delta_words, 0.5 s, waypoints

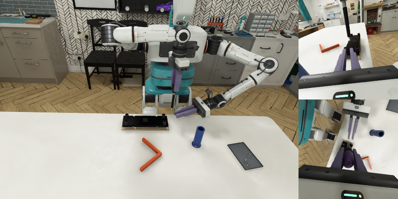R 147 462 761, 1 100 0, 27 -1 -96, 31. L 182 639 758, -94 22 -25, -26 1 97, 14. Base. Camera 718, 2 58 81, 100 -4 0

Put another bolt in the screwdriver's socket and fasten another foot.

R left 111 down 6 away 6 cw 43 tipleft 1 close 10 L left 111 up 3 near 6 tipaway 2 cw 10 tipright 10 B500500500
